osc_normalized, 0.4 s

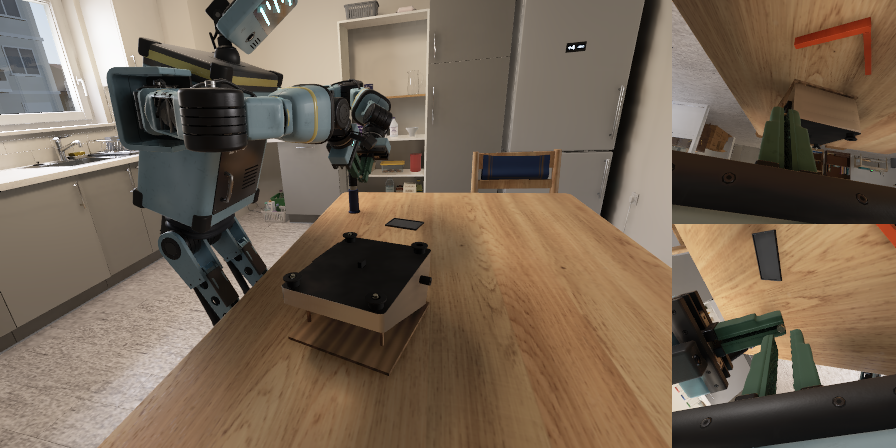R 445 -24 241, 11 65 -76, -14 -74 -65, 14. L 456 16 211, -12 -66 -74, 98 -18 0, 3. Base. Camera 652 -931 419, -27 90 -34, 96 27 -7

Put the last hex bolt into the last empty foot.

[0.007, 0.012, -0.012, 0.000, 0.000, 0.000, 0.74, 0.000, 0.000, 0.000, 0.000, 0.000, 0.000, 0.99, 0.000, 0.000, 0.000]
